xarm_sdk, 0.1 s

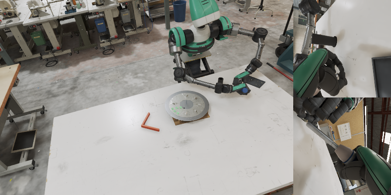R 683 96 52, 62 53 -58, -18 81 55, 0, tips 35 64 103, 20 37 69, 5 35 69, -9 31 65, -21 30 63. L 541 114 5, 47 -24 -85, 46 89 0, 0, tips 18 -39 106, 19 -51 108, 7 -45 63, -11 -43 56, -22 -42 51. Base. Camera 1561 -770 1064, -75 12 -66, 26 96 -13
right.set_servo_cartesian([682.6, 96.2, 51.9, 136.6, 36.5, 162.8])
right.set_gripper_position(0)
right.move_thumb(35.4, 63.9, 102.5)
right.move_index(20.1, 37.1, 68.9)
right.move_middle(5.5, 35.3, 68.9)
right.move_ring(-8.9, 31.4, 64.8)
right.move_little(-21.0, 30.0, 62.8)
left.set_servo_cartesian([541.0, 114.5, 5.3, -179.8, 31.8, 152.7])
left.set_gripper_position(0)
left.move_thumb(17.5, -38.9, 106.0)
left.move_index(19.4, -51.2, 107.5)
left.move_middle(6.7, -44.8, 63.0)
left.move_ring(-10.5, -42.7, 55.8)
left.move_little(-21.9, -41.5, 51.0)
base.move(0.0, 0.0, 0.0)

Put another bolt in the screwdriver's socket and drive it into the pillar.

right.set_servo_cartesian([682.4, 96.0, 52.9, 136.9, 36.4, 163.0])
right.move_thumb(34.2, 65.9, 101.7)
right.move_index(21.1, 44.1, 57.4)
right.move_middle(5.2, 43.4, 57.1)
right.move_ring(-10.9, 40.4, 52.8)
right.move_little(-21.4, 38.7, 47.3)
left.set_servo_cartesian([540.4, 114.0, 3.9, -179.9, 31.8, 152.7])
left.move_thumb(17.7, -43.3, 103.7)
left.move_index(20.4, -46.0, 104.3)
left.move_middle(6.7, -44.9, 63.1)
left.move_ring(-10.8, -42.9, 55.4)
left.move_little(-21.1, -40.7, 51.3)
